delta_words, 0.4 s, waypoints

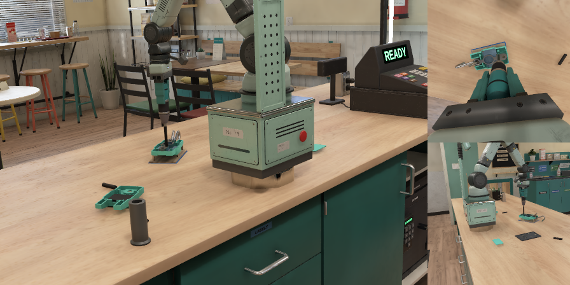R -189 335 1869, 0 100 -1, -24 0 -97, 37. Camera 552, -1 26 97, 100 5 0

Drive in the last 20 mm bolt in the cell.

R up 12 ccw 1 close 37
